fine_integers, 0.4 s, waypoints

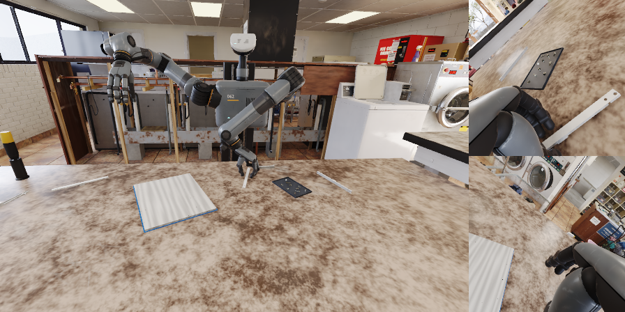R 378 -489 1126, 0 0 -100, 100 0 0, 96, tips 17 -13 122, 29 106 124, 6 107 125, -18 107 121. L 379 -6 779, 0 0 -100, -28 -96 0, 26, tips 17 -25 123, 25 -68 125, 6 -68 124, -13 -40 66. Base. Camera 1273 -173 1245, -92 11 -38, 10 99 2
37805,-48946,112578,-22211,-22203,-13,9600,1683,-1259,12197,2906,10594,12350,560,10686,12460,-1797,10677,12109,37904,-640,77868,31082,-4472,-14,2640,1701,-2526,12321,2546,-6833,12465,560,-6799,12434,-1313,-4043,6649,0,0,0

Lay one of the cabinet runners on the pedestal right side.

37797,-48931,112597,-22213,-22204,-12,9600,1683,-1259,12197,2905,10594,12351,560,10686,12460,-1797,10676,12109,37904,-640,77668,31062,-4545,-24,1460,1707,-3046,12323,2522,-6079,12472,560,-6039,12441,-1318,-4042,6644,0,0,0
